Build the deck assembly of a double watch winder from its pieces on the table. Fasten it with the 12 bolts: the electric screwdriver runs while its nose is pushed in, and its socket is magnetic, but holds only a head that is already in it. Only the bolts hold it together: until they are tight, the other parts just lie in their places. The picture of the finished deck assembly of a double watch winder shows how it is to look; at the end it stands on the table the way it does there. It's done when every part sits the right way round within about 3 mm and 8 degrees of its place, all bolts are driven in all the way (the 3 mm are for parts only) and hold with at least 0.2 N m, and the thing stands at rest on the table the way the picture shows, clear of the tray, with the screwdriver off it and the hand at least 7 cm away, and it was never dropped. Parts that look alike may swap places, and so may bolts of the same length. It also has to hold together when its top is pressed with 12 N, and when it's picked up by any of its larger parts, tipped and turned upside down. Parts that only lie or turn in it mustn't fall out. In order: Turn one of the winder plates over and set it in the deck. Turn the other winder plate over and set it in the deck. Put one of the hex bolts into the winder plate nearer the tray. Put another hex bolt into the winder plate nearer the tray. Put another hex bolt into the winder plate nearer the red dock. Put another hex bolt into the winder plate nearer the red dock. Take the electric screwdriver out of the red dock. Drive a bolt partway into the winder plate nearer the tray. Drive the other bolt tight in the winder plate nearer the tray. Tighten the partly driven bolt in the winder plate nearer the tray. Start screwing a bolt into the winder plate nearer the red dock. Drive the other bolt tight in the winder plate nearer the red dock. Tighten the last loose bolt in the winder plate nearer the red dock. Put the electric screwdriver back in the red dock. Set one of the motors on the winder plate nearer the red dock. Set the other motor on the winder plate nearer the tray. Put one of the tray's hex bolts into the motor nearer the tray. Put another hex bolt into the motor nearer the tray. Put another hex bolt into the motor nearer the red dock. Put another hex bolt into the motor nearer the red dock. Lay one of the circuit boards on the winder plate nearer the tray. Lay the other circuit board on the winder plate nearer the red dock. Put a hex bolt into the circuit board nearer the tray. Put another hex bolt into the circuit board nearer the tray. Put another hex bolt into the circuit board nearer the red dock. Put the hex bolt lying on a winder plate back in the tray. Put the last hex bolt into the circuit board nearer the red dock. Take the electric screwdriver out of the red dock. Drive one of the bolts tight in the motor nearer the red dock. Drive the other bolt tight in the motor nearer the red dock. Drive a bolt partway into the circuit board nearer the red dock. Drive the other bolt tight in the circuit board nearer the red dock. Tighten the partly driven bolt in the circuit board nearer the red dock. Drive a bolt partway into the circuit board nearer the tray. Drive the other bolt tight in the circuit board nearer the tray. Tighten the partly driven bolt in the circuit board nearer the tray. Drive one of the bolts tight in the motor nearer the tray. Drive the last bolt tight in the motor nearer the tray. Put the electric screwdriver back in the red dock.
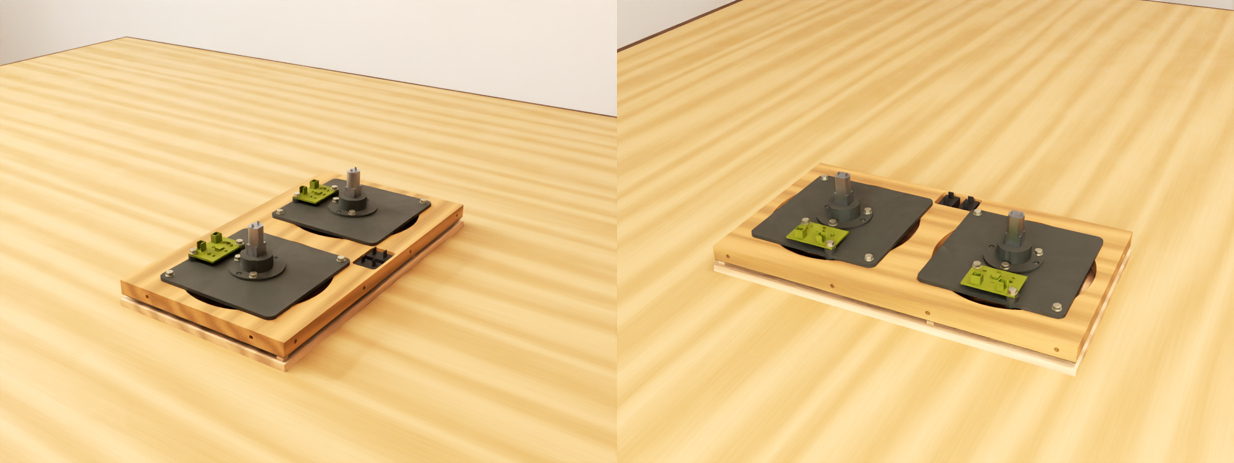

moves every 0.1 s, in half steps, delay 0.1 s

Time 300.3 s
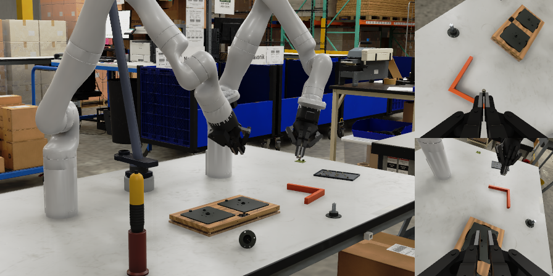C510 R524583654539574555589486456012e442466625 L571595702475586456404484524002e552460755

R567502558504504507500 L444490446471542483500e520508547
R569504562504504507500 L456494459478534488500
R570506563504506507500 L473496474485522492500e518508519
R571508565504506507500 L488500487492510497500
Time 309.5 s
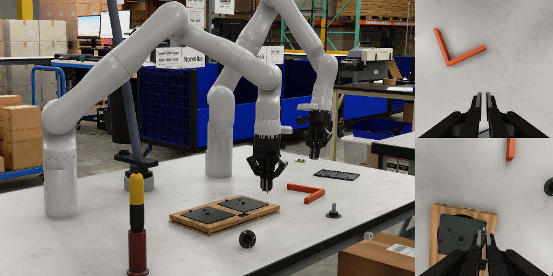C510 R541613650500600500581500441005e475492664 L597606740489598481456512589008e560465770

R500524500 L564530580519532482500
R499514501 L565530579518532484500
L560534573517528486500
L547538565517524489500
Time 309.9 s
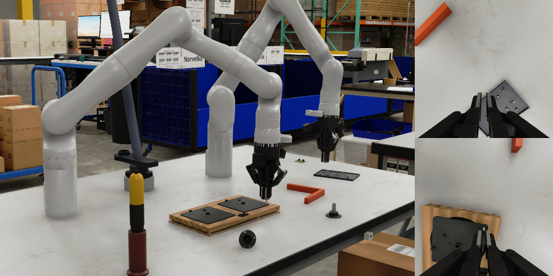C510 R540615650500600500581500441005e476494664 L609611755496600493475505597008e567468772

R500500500 L531544545512518492500
L516546523506510495500e534524504
L505536506
L501522499
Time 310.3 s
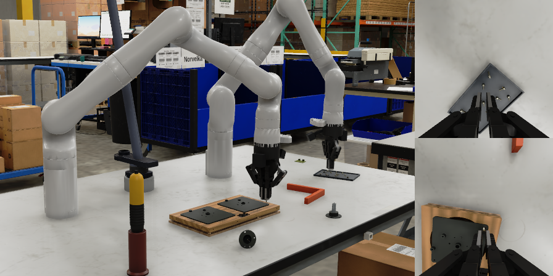C510 R540615650500600500581500441005e476494664 L614620762499600499483501599008e574473773

L501508499501500499500
hold
hold
L500500500
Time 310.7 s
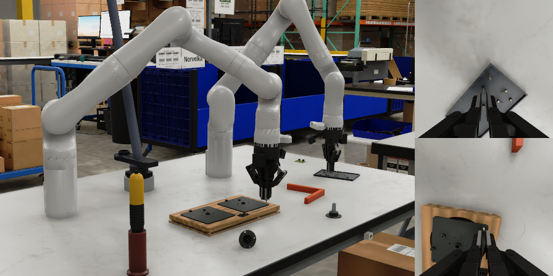C510 R540616650500600500581500441005e476494664 L614621761500600499483501599008e574474772

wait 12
L499500499500500500503
R500504497 L497502497500500500503
R502506496 L495504494500500500492
R499508496 L493508496
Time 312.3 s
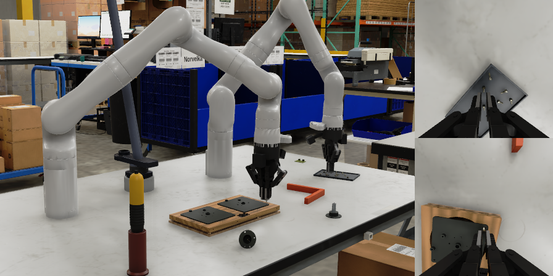C510 R540616650500600500581500441005e476494664 L613622761500600499483501599008e575474772

R500504500 L492512497
R500504500 L493510498
L493506498
R500502500 L487506498
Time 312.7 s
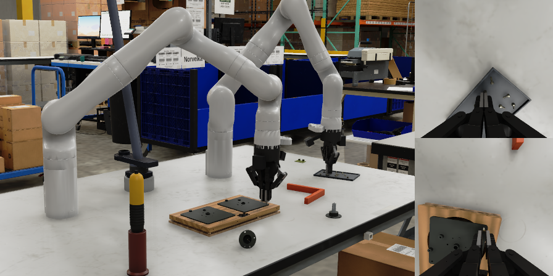C510 R540617650500600500581500441005e476495664 L612623760500600499483501599000e575474771

R499504501 L485506498
R499506501 L487504498
L494500500
R500508500 L501496501500502500500
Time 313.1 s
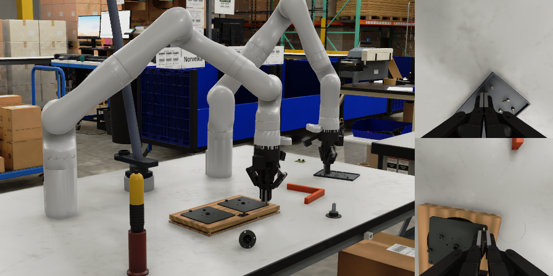C510 R540617650501600500581500441005e476495664 L610623760500600499483501599000e574474771

L507490504500502500514
L517490506500502500509
L518494508
L513498505
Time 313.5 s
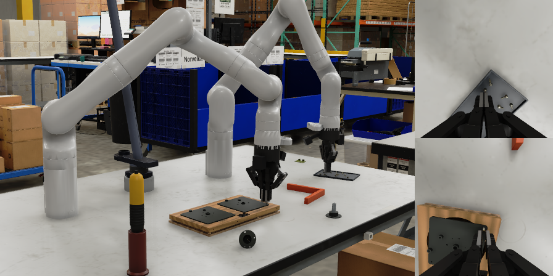C510 R541617650501600500581500441005e476495664 L612622761500600499485501599015e574474772

hold
hold
hold
hold
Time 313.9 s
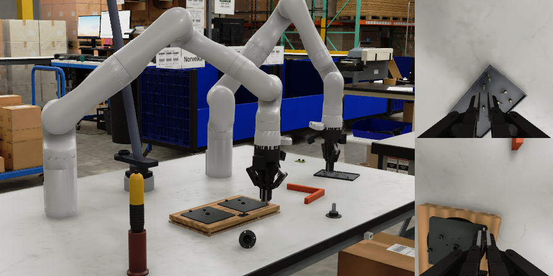C510 R541617650501600500581500441005e476495664 L613621761499600499485501599008e574474772

hold
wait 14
R497504500 L500502500500502500500
R500500500 L497506500
R499498499e498502510 L494512500500504500500
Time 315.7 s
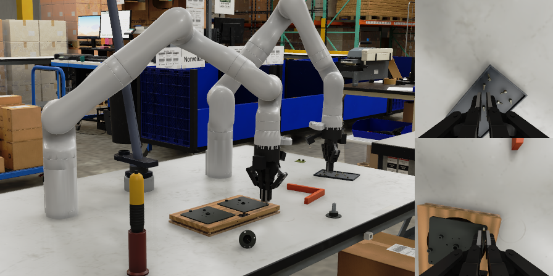C510 R540617650501600500581500441005e476495664 L613622761500600499485501599008e575474772

R499496499 L494514500
L496512498
L497510500
R500502500 L499508501
